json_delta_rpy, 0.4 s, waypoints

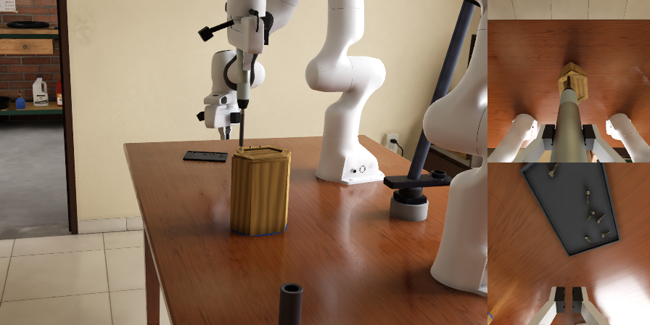R 387 -572 90, -1 16 -99, -69 -71 -11, 8. L 487 23 422, 1 0 -100, 0 -100 0, 31. Camera 860 1435 626, -25 -92 -29, -97 25 3

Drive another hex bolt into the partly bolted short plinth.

{"right": {"position": {"x": -2.7, "y": -34.6, "z": -44.3}, "rotation": {"roll": -8.3, "pitch": -0.8, "yaw": 23.6}, "grip": 0.11}, "left": {"position": {"x": -0.1, "y": -0.3, "z": 0.9}, "rotation": {"roll": 0.1, "pitch": 0.1, "yaw": 0.0}, "grip": 0.27}}
